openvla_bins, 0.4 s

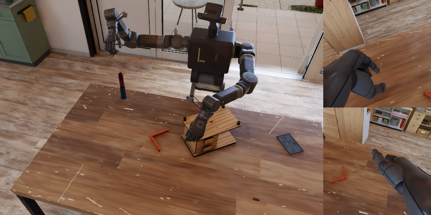R -247 -340 1574, 39 79 48, -35 61 -71, 0, tips 64 96 80, 23 80 105, 5 84 111, -13 78 106, -32 69 91. L 131 157 1382, -40 58 71, 27 -67 70, 15, tips 15 -26 125, 15 -68 126, 7 -43 74, -10 -41 66, -21 -39 59. Base. Camera 2065, -1 -73 -69

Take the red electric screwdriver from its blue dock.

90 137 170 103 169 97 0 128 128 128 128 128 128 128 128 128 128 128 128 128 128 128 128 128 128 128 128 128 40 128 128 128 128 128 128 128 128 128 128 128 128 128 128 128 128 128 128
